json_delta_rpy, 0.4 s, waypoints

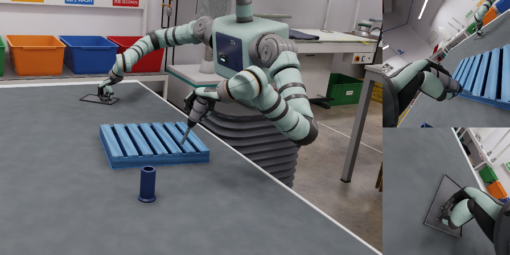R 491 -365 2, -6 8 -100, 57 -81 -10, 0, tips 14 34 91, 16 45 92, 5 36 62. L 443 350 183, 16 -35 -92, -61 70 -37, 26, tips 12 -18 104, 20 -56 105, 6 -57 105. Base. Camera 1022 1359 567, -46 -82 -35, -88 46 9

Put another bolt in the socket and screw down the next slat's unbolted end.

{"right": {"position": {"x": -0.6, "y": 0.5, "z": -2.5}, "rotation": {"roll": 0.1, "pitch": 0.0, "yaw": 0.6}, "thumb": {"thumb_x": 0.9, "thumb_y": 2.0, "thumb_z": -2.1}, "index": {"index_x": -0.1, "index_y": -2.2, "index_z": -1.2}, "middle": {"middle_x": 0.1, "middle_y": 0.1, "middle_z": -4.6}}, "left": {"position": {"x": 0.1, "y": 0.2, "z": 0.7}, "grip": 0.14, "thumb": {"thumb_x": 3.0, "thumb_y": -25.2, "thumb_z": -8.1}, "index": {"index_x": -2.2, "index_y": 14.0, "index_z": -4.8}, "middle": {"middle_x": -1.2, "middle_y": 12.6, "middle_z": -5.4}}, "base": {"forward": -0.1, "left": 0.1, "turn_left": 0.0}}
